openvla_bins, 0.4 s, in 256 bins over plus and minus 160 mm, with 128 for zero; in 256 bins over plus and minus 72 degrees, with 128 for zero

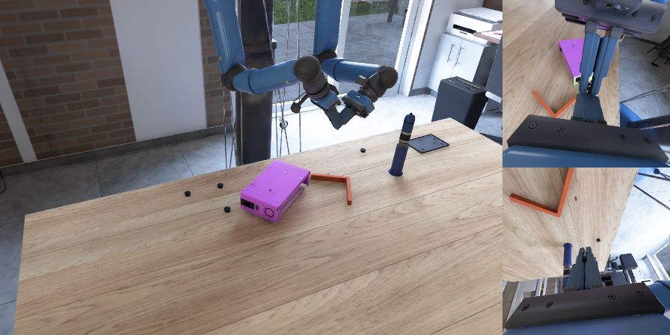R 269 -160 1246, 49 54 68, -46 -50 73, 7. L 281 -143 1264, -73 69 0, -47 -50 73, 2. Base. Camera 1547, 0 -83 -56

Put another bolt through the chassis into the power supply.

128 128 128 128 128 128 1 128 128 128 128 128 128 60 128 128 128
